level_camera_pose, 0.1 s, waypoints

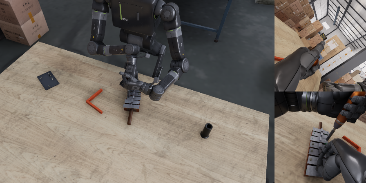R -1 1028 902, 24 97 -10, -38 0 -93, 0, tips 18 39 106, 19 50 107, 6 45 64, -10 42 57, -22 41 52. L -71 860 856, -51 -20 83, 83 11 54, 0, tips 68 -94 79, 22 -32 70, 5 -30 61, -11 -28 58, -29 -50 72. Base. Camera 1083, 1 77 64, 100 -1 0
R500757475524597490462500407000t500500500i500500500m500500500r500500500l500500500 L482715464449480583583511554000t500500500i500500500m500500500r500500500l500500500 B500500500

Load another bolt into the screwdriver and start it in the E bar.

R500757475524596490462500407000t501503498i501497498r499500500 L482715464450480584584511553000t497499501i501497494m500496498r500498496l500500499
